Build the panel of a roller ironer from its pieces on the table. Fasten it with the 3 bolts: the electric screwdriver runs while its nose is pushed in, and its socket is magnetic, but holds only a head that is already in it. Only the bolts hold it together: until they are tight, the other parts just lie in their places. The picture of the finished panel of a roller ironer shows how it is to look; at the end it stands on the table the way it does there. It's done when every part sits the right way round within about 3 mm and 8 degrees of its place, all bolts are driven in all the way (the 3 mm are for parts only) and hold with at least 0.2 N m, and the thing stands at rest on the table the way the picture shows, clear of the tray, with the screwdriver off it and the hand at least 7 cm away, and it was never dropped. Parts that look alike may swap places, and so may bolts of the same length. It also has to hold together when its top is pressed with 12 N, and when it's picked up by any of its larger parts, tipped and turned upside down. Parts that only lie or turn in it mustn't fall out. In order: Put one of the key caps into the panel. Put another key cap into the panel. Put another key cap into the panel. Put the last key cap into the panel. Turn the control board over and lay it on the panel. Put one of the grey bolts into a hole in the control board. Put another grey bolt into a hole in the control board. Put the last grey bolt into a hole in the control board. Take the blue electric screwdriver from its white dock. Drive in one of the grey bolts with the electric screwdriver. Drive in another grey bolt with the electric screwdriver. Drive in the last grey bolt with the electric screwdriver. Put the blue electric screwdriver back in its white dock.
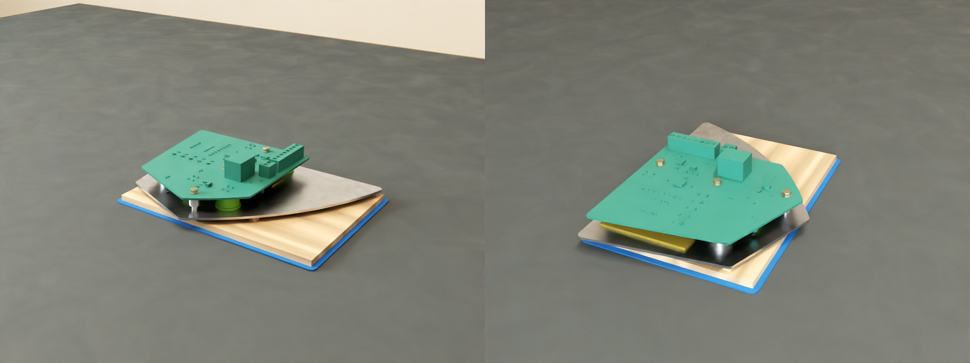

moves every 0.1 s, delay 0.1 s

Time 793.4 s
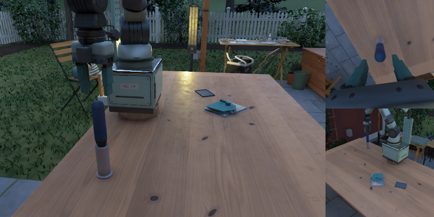C523 R462557414500600500594500467060e482450477

R499516499
R498525500
R498534500
R499538499
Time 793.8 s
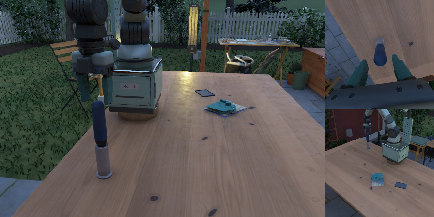C523 R461565414500600500594500467060e482452473

R500539499
R499533499
R499525500
R500513499
